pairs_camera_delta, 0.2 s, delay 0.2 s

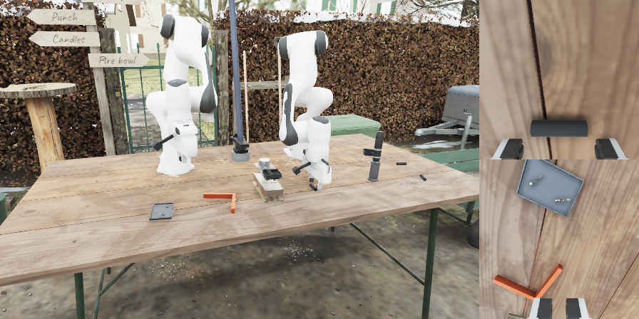R -215 -3 1143, 0 94 34, -53 -29 80, 12. L 329 101 1323, 0 94 34, -23 -33 92, 62. Camera 575, 0 -94 -34

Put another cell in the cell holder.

R: position x=+0 y=+0 z=+0 | L: position x=-8 y=+5 z=+0 rotation rx=+0.0 ry=+0.0 rz=+0.0
